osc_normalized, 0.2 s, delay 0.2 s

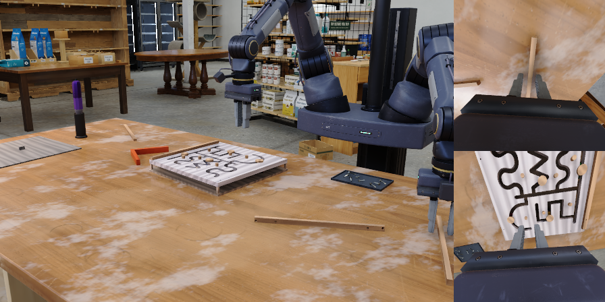R 537 -181 147, 0 0 -100, -14 -99 0, 21. L 623 418 18, 0 0 -100, -31 95 0, 26. Base. Camera 1576 612 431, -74 -61 -27, -63 77 0

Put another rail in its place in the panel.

[0.000, 0.000, 0.000, 0.000, 0.000, 0.000, 0.62, 0.000, 0.000, 0.000, 0.000, 0.000, 0.000, 1.00, 0.000, 0.000, 0.000]
